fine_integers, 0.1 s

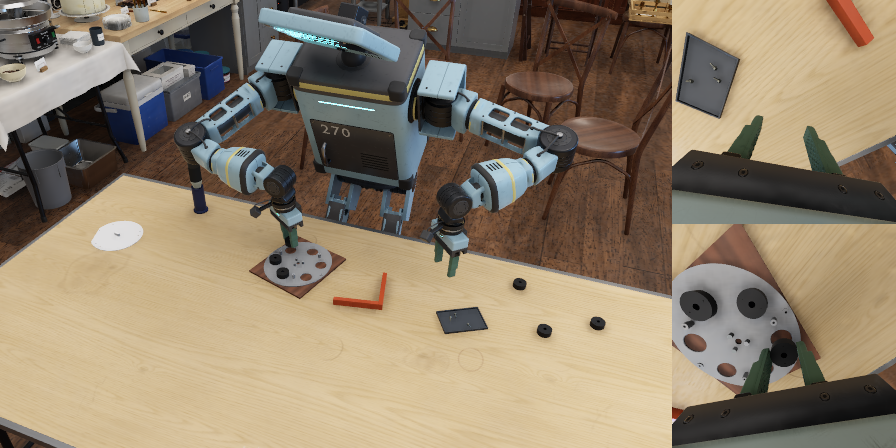R 370 -93 49, -9 6 -99, -57 -82 1, 35. L 354 361 75, 0 -1 -100, -72 -69 0, 58. Base. Camera 1605 540 1090, -76 -30 -58, -37 93 0
36954,-9311,4875,-29690,9283,1620,3483,35388,36134,7491,28841,-12351,51,5755,0,0,0

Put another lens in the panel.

37010,-9182,4475,-29645,9411,1618,1988,34002,40747,7491,28841,-12351,51,6255,3,4,0
